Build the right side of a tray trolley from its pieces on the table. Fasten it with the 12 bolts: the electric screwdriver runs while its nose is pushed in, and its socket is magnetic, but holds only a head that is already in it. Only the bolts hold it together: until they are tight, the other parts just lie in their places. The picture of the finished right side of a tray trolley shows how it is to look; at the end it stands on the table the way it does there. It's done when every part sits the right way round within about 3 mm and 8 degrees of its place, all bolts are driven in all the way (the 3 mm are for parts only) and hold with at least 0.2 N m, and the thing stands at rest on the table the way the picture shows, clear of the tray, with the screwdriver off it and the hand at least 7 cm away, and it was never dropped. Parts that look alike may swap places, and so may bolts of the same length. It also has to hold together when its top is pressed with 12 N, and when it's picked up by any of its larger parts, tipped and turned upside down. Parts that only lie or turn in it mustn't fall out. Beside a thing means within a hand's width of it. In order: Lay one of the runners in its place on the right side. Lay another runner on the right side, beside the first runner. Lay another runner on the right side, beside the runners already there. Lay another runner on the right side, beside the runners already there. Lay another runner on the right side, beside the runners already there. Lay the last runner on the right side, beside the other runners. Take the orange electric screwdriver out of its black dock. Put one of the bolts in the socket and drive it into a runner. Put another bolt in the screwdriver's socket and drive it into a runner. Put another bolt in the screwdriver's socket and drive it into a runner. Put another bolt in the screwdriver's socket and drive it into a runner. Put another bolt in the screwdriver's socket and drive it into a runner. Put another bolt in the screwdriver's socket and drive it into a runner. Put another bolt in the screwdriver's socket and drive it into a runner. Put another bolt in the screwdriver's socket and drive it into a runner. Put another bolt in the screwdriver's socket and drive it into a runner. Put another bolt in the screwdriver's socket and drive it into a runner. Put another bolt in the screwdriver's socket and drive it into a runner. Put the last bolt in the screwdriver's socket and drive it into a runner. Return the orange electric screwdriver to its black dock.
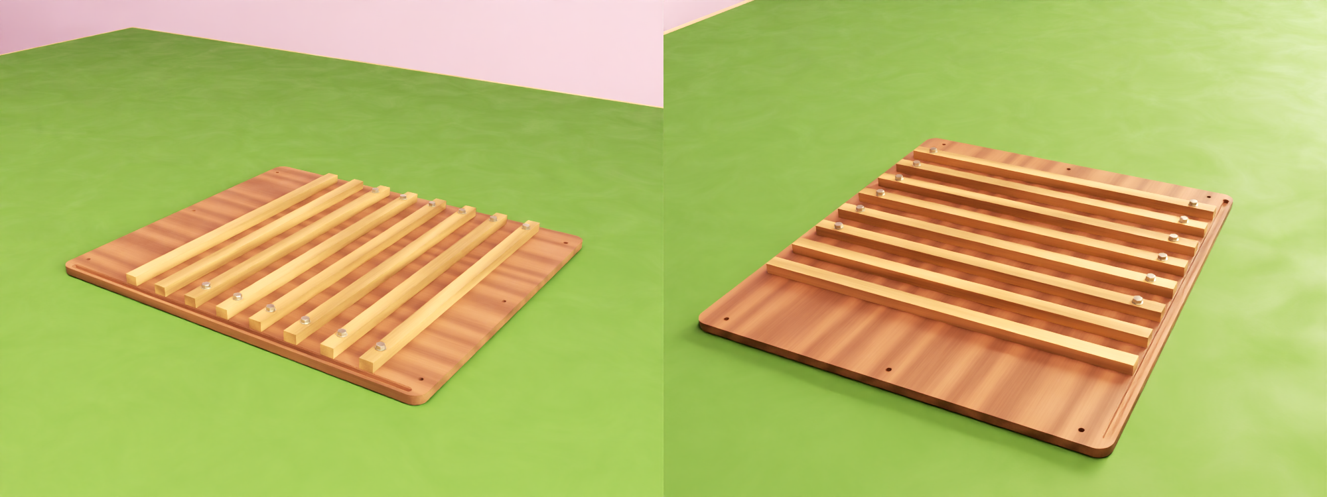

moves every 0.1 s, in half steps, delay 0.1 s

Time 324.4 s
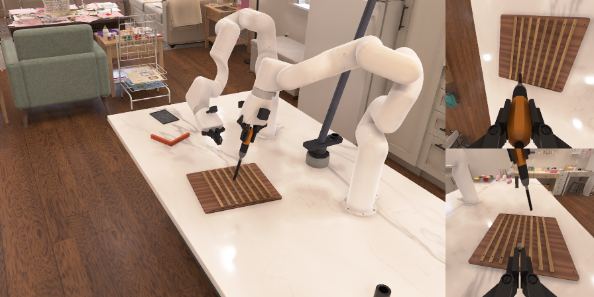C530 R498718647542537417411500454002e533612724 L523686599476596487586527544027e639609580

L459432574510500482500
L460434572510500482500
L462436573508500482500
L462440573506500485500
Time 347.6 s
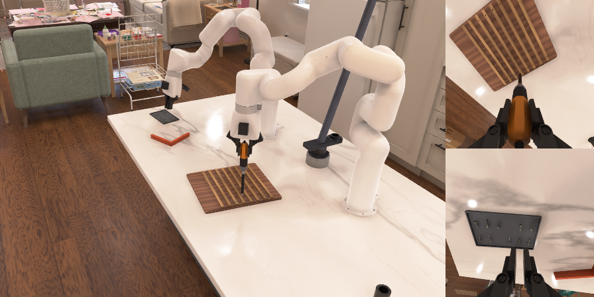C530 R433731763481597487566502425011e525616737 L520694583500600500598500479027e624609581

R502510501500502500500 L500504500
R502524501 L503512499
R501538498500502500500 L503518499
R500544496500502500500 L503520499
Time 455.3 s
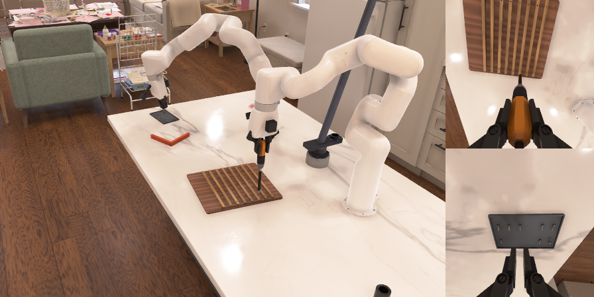C530 R426731765520597512442502581011e507627729 L536694588499600500589501545027e641610589

R500520500 L497506503
R500536500500498500500 L497512503
R502544501500496500500 L497516503
R500542500 L499516502
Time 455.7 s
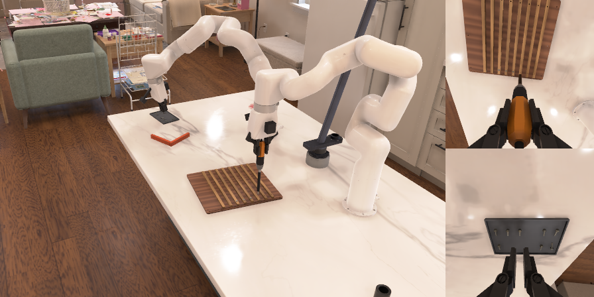C530 R426737765520597512441502581011e505628729 L535696588499600500589501545027e640610589

R500536500500498500500 L499514502
R499528497 L498510499
R501520498 L500510500
R498512499 L500504500
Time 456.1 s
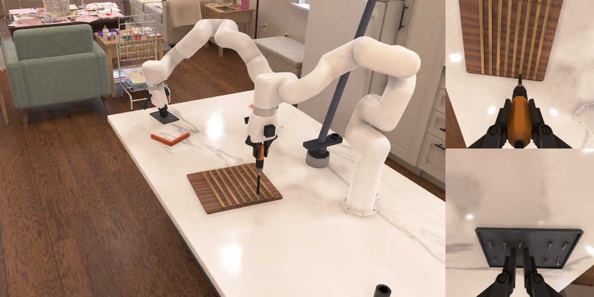C530 R426744765520597512440502580011e502631729 L535699589499600500589501545027e639609588

L500502500
R500504500
hold
hold
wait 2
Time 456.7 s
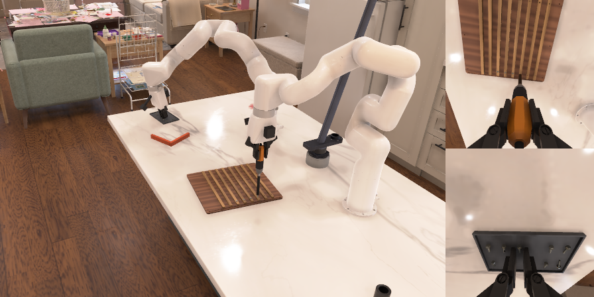C530 R426745765520597512440502580011e502632729 L535700589499600500589501545027e638609588

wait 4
R500500500500500500489
L500502500
L501506503
L501508503
L504508502
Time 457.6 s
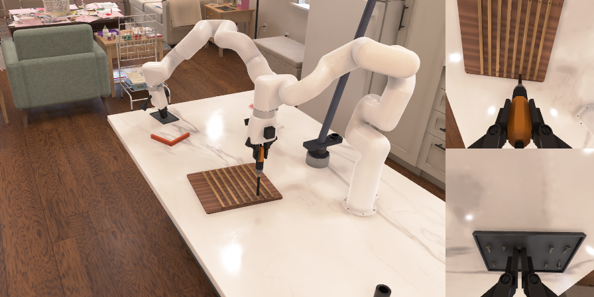C530 R426745765520597512440502580003e502632729 L535701589499600500589501545027e638609588

L504508500
L507510499
L507514499
L506514501
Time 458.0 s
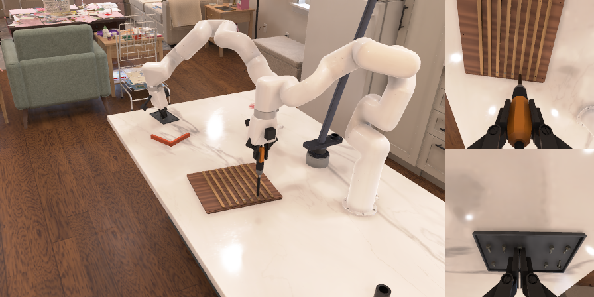C530 R426745765520597512440502580002e502632729 L536702589498600500589502545027e639609589

L504512500
hold
hold
hold
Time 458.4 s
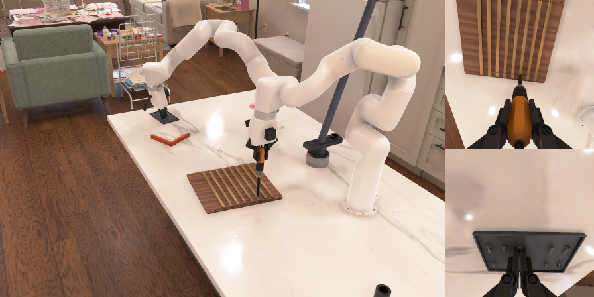C530 R426745765520597512440502580002e502632729 L536702589498600499589502545027e639609588

L504512500
hold
hold
hold
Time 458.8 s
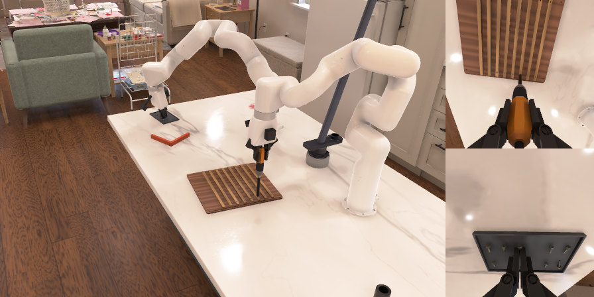C530 R426745765520597512440502580002e502632729 L536702589498600499589502545027e639609588

hold
hold
hold
hold
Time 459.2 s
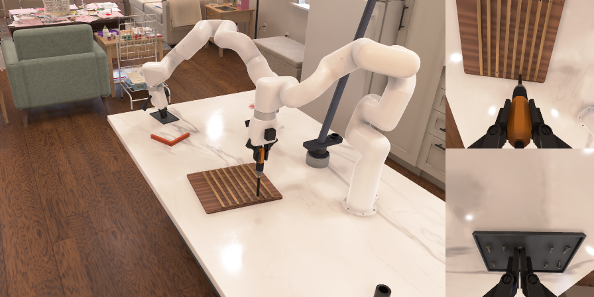C530 R426745765520597512440502580002e502632729 L536702589498600499589502545027e639609588

R500496500
R500490500 L506514501
R500476500
R501460498 L506514501
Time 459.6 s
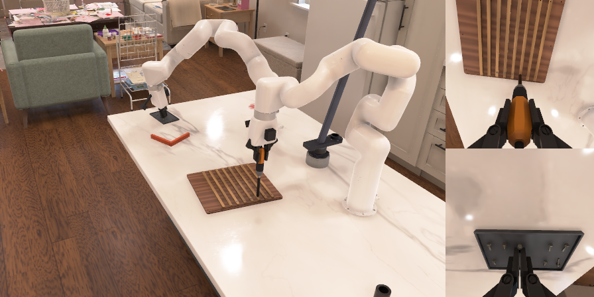C530 R426744765520597512440502580002e502631729 L536703589498600499589502545027e639609588

R501444498
R502438494498498499500
R509442489494496499500
R518450477487494499500
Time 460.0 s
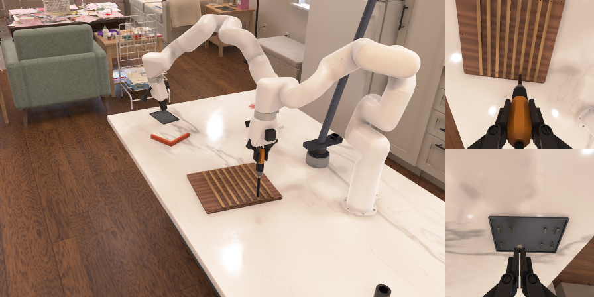C530 R427730763519598511439503579002e508626729 L536703589498600499589502545027e639609588

R532468466481490498500
R543482451474486500500 L504512500
R549490443471484503500
R552494440468482504500 L504512500
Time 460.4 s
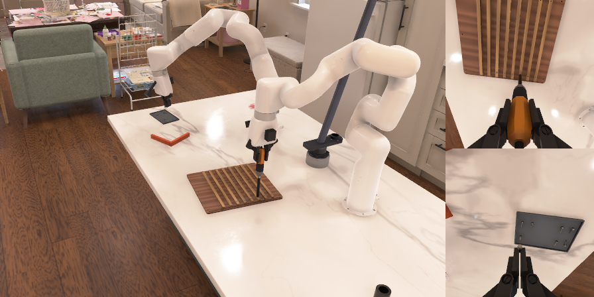C530 R434726755519598498432514572002e514621730 L536703589498600499589502545027e639609588

R550496439468482504500
R553498438468482504500
R554498436467482505500 L506512501
R550498439467482505500 L506514501
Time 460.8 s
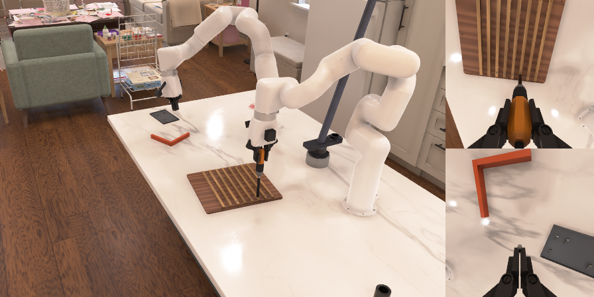C530 R445725742517596478423527558002e524616731 L536703589498600499589502545027e639609588

R550498439466484507500
R551496437468484508500
R550494439469484511500 L504512500
R551492437469482511500
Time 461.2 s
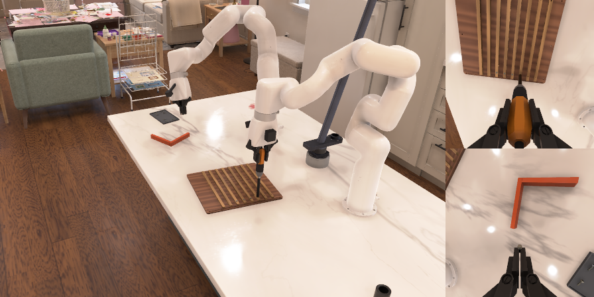C530 R456724729515590459415533540002e533612731 L536703589498600499589502545027e639609588

R553492438468484512500
R549492436468486512500 L506514501
R552494435468486512500
R553494438468486514500
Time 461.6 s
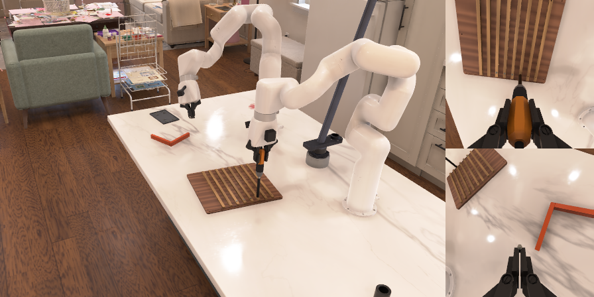C530 R467722715513579441408532522002e541610730 L536704589498600499589502545027e639609588

R552492440468488514500
R553494438469488515500
R551494437469488517500
R550496439469488517500
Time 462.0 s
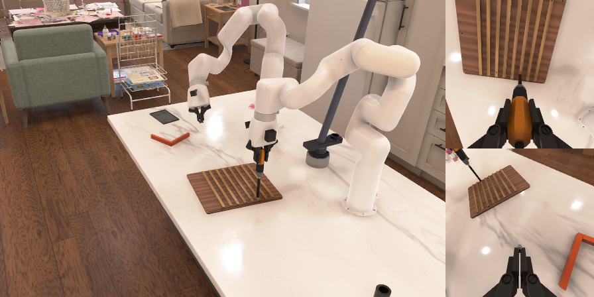C530 R478721701512566426403524506002e547609729 L536704589498600499589502545027e639609588

R550494441469490517500 L506512501501500498500
R550492441470492520500
R549490443472494519500
R546492450473494517500
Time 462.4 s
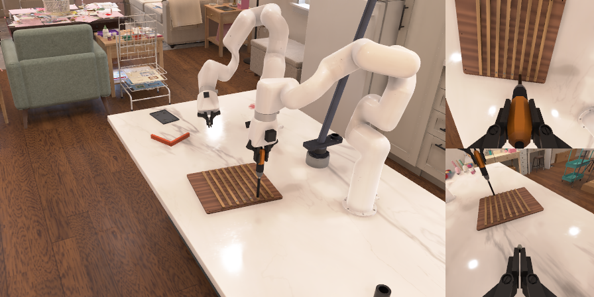C530 R489719688509549413401510495002e551609728 L536704589498600499589502545027e639609588

R536494461479496513500
R526496474485496509500
R513496486491498505500
hold
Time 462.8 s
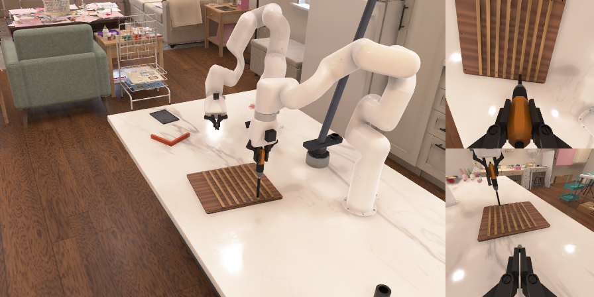C530 R496718681508538408400500491002e552609728 L536704589498600499589502545027e639609588

hold
hold
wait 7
R500500496 L503508499
R500502489502496501500 L501502498
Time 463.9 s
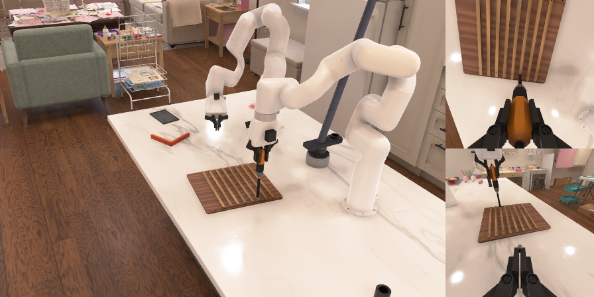C530 R496718680509537407400500491002e551609728 L536704589498600499589502545027e639609588

R498502480502490501500 L499498497
R498500471502486501500 L498498499
R497500457502480501500 L503500503499500502500
R495500446502476501500 L512500507496500509500
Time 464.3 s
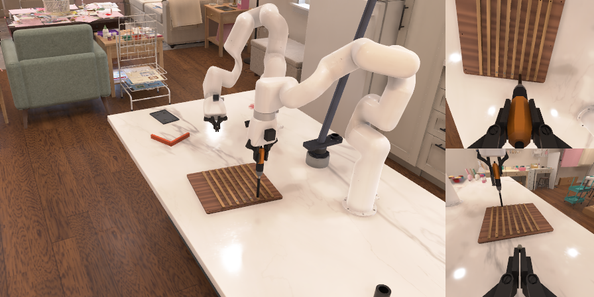C530 R496718676514538408401500485002e549609727 L536703589499600500589501545027e638609588

R495498437502472501500 L521500511492500514500
R496498433500472500500 L527500514490500518500
R499500432498476499500 L529502513491500520500
R507502429496480498500 L532504516489500521500
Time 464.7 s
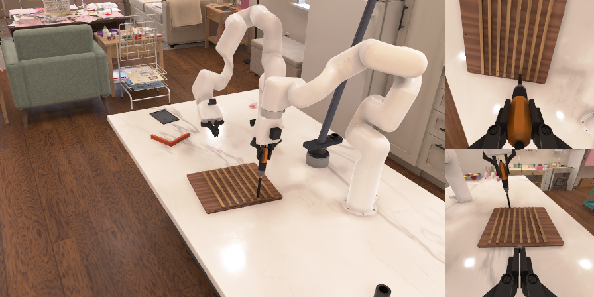C530 R495718664531539413406500466002e540610724 L540703591490599495588512545027e648611591

R511502439498486499500 L531506518489500521500
R513500449498490499500 L532508516489500521500
R510498467 L527508514490500518500
R510500478 L523508512491500516500
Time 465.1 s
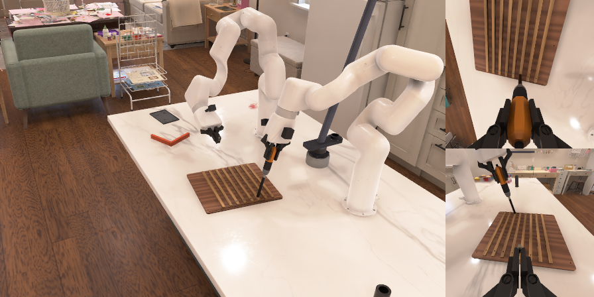C530 R496718650542537417411500455002e533612721 L546704594473596487585530543027e664618595

R507502488 L517506507493500510500
L507500503
L502494501
L500490500e505506509
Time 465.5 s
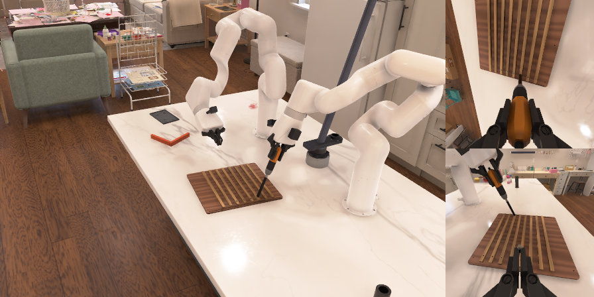C530 R498718647543537417411500454002e534612720 L550705596465592483582539542027e672623595

L499480502
L497472501
L491464505
L484456513502500496500
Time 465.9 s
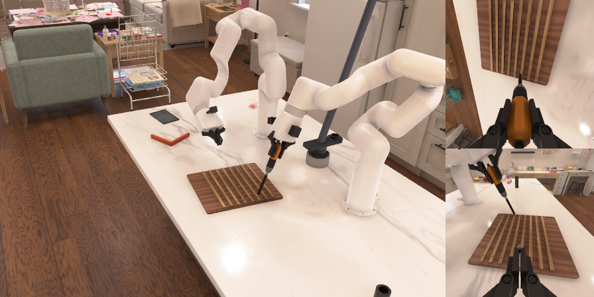C530 R498718647542537417411500455002e534612720 L550702596466592483582538542027e674624596

L471450522503500493500
L458446532507500490500
L447444542507500488500
L440442548507500488500
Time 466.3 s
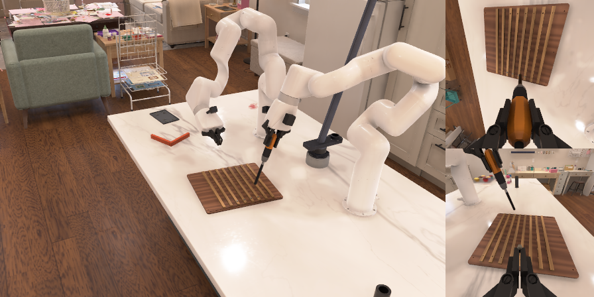C530 R498718647542537417411500455002e534612720 L543691602471595486585532543027e662618596

L434442552508500486500
L436444551508500486500
L437442549508500486500
L436440551507500488500
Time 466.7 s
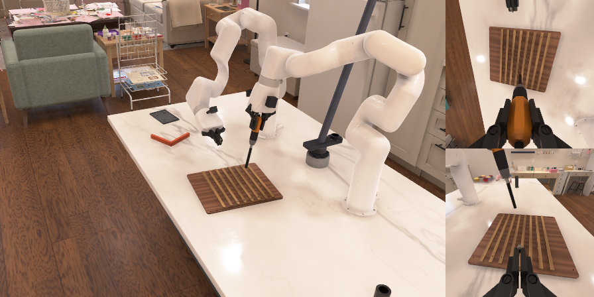C530 R498718647542537417411500455002e534612720 L531680611481598491587521544027e647611593

L437442549508500486500
L435442550510502487500
L435446550509502489500
L437456555507500488500
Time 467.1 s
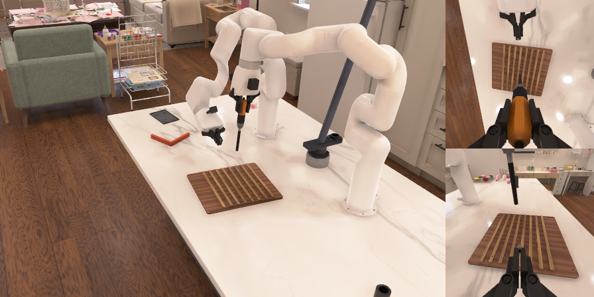C530 R498718647542537417411500455002e534612720 L516667623492600497589508545027e616610584

L441468561506500492500
L446482564504500495500
L456494566
L466508557500500500500
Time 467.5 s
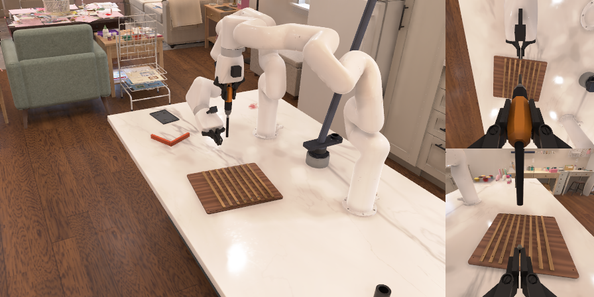C530 R498718647542537417411500455002e534612720 L504661636498600501589501545027e593619583

L477512542
L488510528
L494506513
hold
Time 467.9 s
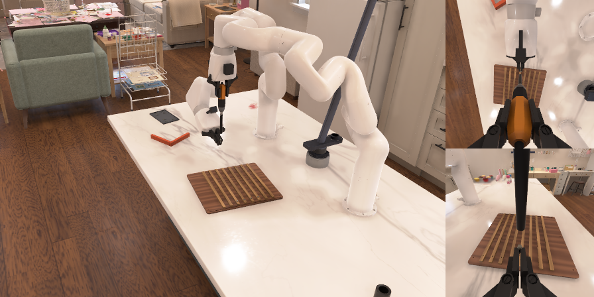C530 R498718647542537417411500455002e534612720 L500664643498600501589501545027e588623586

L500500500
hold
hold
hold
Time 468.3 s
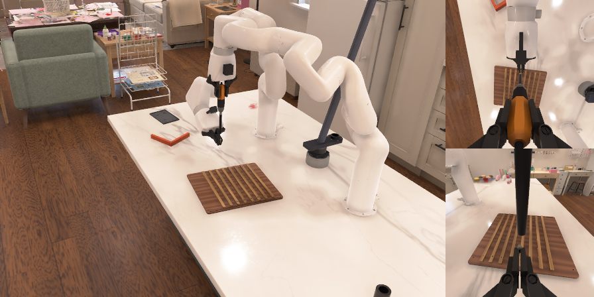C530 R498718647542537417411500455002e534612720 L499664644498600501589502545027e588623586

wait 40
L500500500
L500506500
L502514501
L502522501
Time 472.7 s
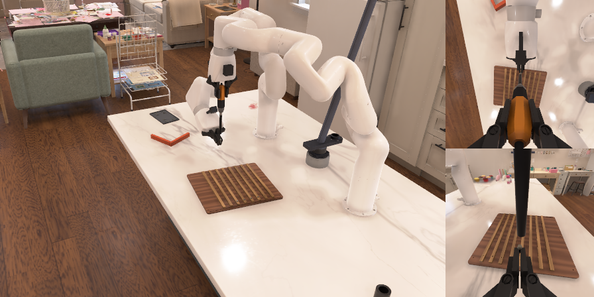C530 R498718647542537417411500455002e534612720 L499666644498600501589502545027e588623586

L502524501
L502520501
R500498500 L502512501
L502508501
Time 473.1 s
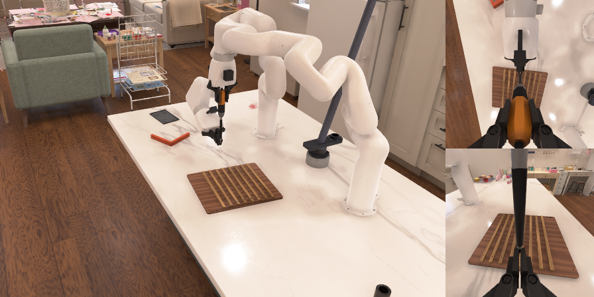C530 R498718647542537417411500455002e534612720 L500670644498600501589502545027e589622585

L500504500
L500504500
L500504500501492498500
L500504500501466498500
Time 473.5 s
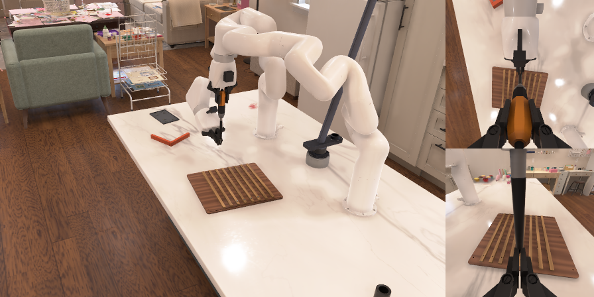C530 R498718647542537417411500455002e534612720 L500671644498600501588502547027e589622585

L500502500500438500500
L501502503500416500500
L501502503500412500500
L502500501500436500500
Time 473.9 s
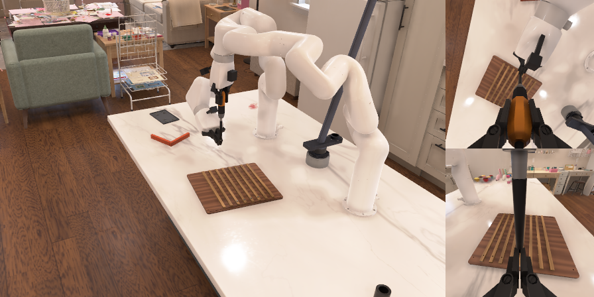C530 R498718647542537417411500454002e534612720 L500671644498600499550502587027e590621587

L502500501
L500498500501524498500
L499500502501570498500
L502500501501598498500
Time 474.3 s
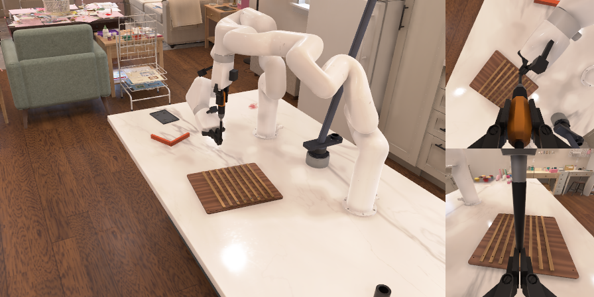C530 R498718647542537417411500454002e534612720 L500671644497600499553502585027e590621587

L502500501501610498500e489506480
L501500498501614498500
L499500497501614498500
L500500500501602498500
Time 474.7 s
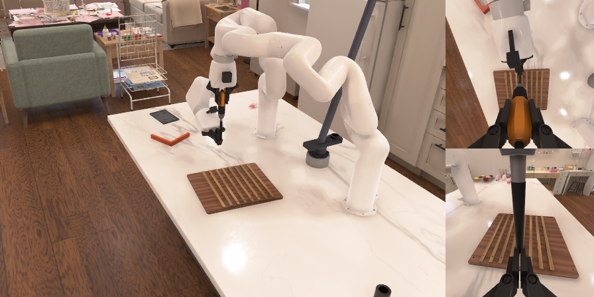C530 R498718647542537417411500455002e534612720 L500671644498600502600502509027e588622583

L500500500501576498500
L500502500501530498500
L500502500501482498500
L502502501500440500500
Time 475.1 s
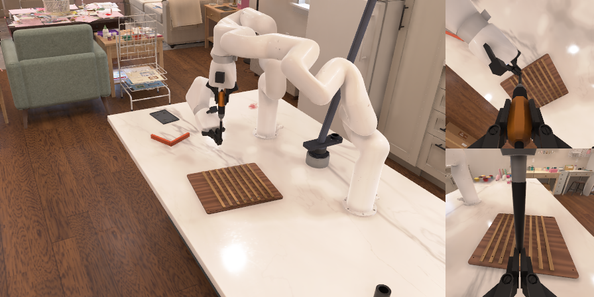C530 R498718647542537417411500454002e534612720 L500672644499600502599501483027e587623583

L502500501500416500500
L500500500500414500500
L500500500500430500500
L500502500501460498500
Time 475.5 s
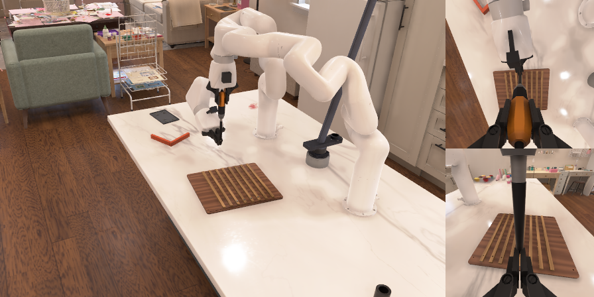C530 R498718647542537417411500454002e534612720 L500672644498600501593502536027e589622584

hold
hold
L500500500
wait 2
L502500501500500500500
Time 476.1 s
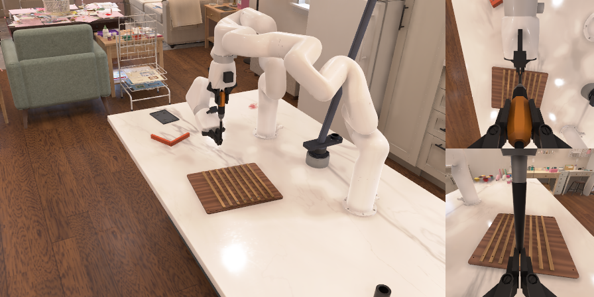C530 R498718647542537417411500454002e534612720 L500672644498600501589501545027e589622585

hold
hold
hold
hold
hold
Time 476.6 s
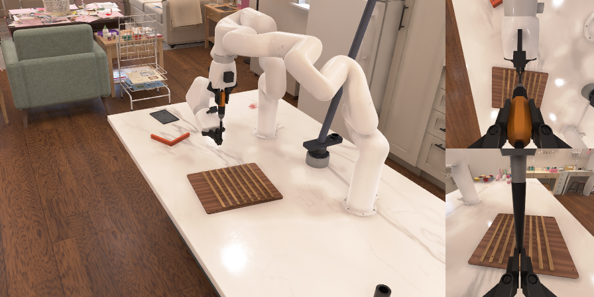C530 R498718647542537417411500454002e534612720 L500672644498600501589502545027e589622585

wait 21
R500500500500500500514
R500500500500500500505
hold
L498498499
hold
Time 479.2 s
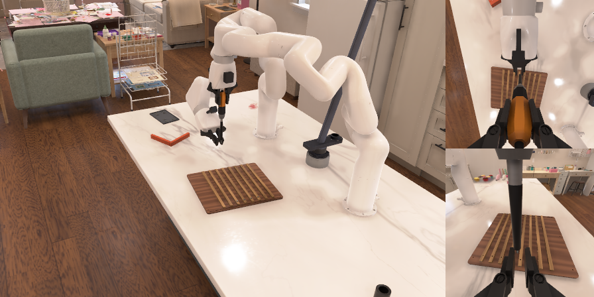C530 R498718647542537417411500455016e534612720 L500672644499600501589501545027e589622585

R499500502
R497500507
R489500521
R480500537 L500496500
